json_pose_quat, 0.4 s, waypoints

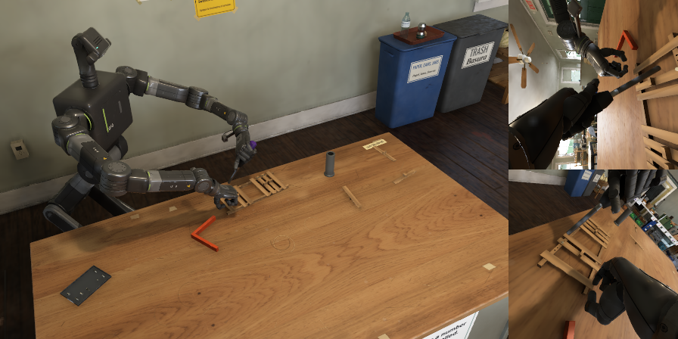R 593 -127 801, 0 0 -100, 66 75 0, 3, tips 18 34 106, 18 61 108, 6 43 74, -10 41 66, -21 39 59. L 673 24 919, 71 -26 -65, 14 96 -22, 0, tips 64 -96 79, 21 -31 76, 5 -27 64, -11 -26 61, -29 -45 74. Base. Camera 1118 -1407 2001, -24 77 -59, 96 27 -5
{"right": {"position": [0.593, -0.127, 0.801], "rotation": [0.001, -0.352, -0.936, 0.001], "gripper": 0.003, "thumb": [0.018, 0.034, 0.106], "index": [0.018, 0.061, 0.108], "middle": [0.006, 0.043, 0.074], "ring": [-0.010, 0.041, 0.066], "little": [-0.021, 0.039, 0.059]}, "left": {"position": [0.673, 0.024, 0.919], "rotation": [0.395, 0.020, 0.909, -0.132], "gripper": 0.000, "thumb": [0.064, -0.096, 0.079], "index": [0.021, -0.031, 0.076], "middle": [0.005, -0.027, 0.064], "ring": [-0.011, -0.026, 0.061], "little": [-0.029, -0.045, 0.074]}, "base": [0.000, 0.000, 0.000]}

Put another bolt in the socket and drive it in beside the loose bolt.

{"right": {"position": [0.510, -0.234, 0.796], "rotation": [0.002, -0.267, -0.964, 0.000], "gripper": 0.004, "ring": [-0.010, 0.041, 0.065]}, "left": {"position": [0.607, -0.073, 0.990], "rotation": [0.406, 0.041, 0.891, -0.197], "thumb": [0.064, -0.096, 0.080], "index": [0.021, -0.031, 0.073], "middle": [0.005, -0.029, 0.062], "ring": [-0.011, -0.028, 0.060]}}
